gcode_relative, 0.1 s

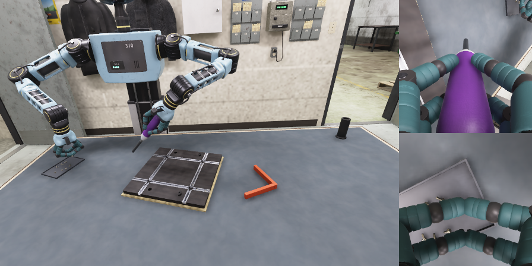R 349 -261 31, -9 -9 -99, -71 71 0, 0, tips 19 -6 107, 19 5 107, -19 5 107, -19 -5 107. L 401 152 181, -6 -65 -76, -43 -67 61, 11, tips 20 13 130, 19 -14 130, -19 -8 128, -19 9 129. Base. Camera 1162 385 548, -89 -4 -46, -2 100 -5

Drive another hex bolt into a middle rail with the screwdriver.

T1 G91 G1 X0.2 Y-0.3 Z0.5 A0.0 B0.0 C3.2 S0.5
T2 G91 G1 X-3.6 Y-19.6 Z-8.4 A-3.2 B3.6 C2.6 S0.0
